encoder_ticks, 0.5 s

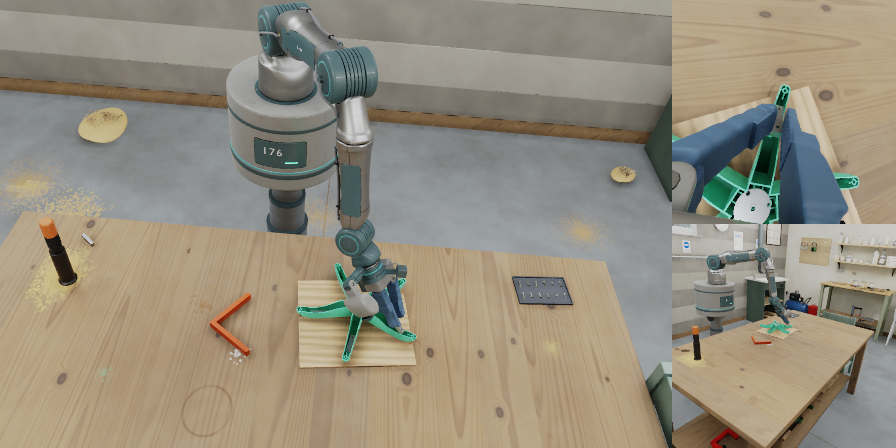R joints -25 71 97 137 25 6, 579 340 67, 32 47 -82, 89 -46 8, 10. Torso joints 368. Base. Camera 1497 188 1283, -71 -1 -70, -7 100 6
1760,2854,3149,3609,2333,2117,10,368,0,0,2048

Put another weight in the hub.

1760,2871,3139,3620,2338,2105,6,368,0,0,2048
